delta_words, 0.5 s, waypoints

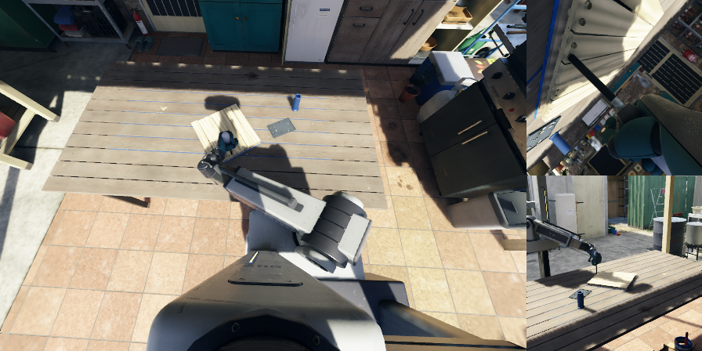R -119 744 494, 87 6 49, -50 20 85, 0, tips 35 65 102, 18 32 75, 5 29 74, -8 26 68, -20 27 69. Base. Camera 884, 0 93 36, 100 0 0

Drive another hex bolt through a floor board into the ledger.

R left 3 away 5 ccw 6t499502500i500500499m500500500r499502487l503500482 B500500500
